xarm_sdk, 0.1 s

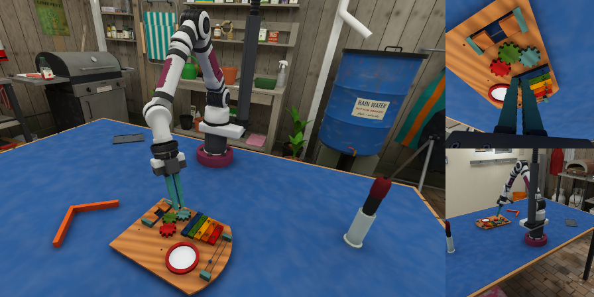R 415 56 86, 15 31 -94, -79 60 7, 6. Camera 786 292 485, -85 -28 -46, -34 94 7
arm.set_servo_cartesian([414.6, 56.3, 85.9, 175.9, 19.6, -128.6])
arm.set_gripper_position(64)

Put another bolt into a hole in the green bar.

arm.set_servo_cartesian([427.7, 91.2, 77.3, 176.6, 24.9, -127.3])
arm.set_gripper_position(4)
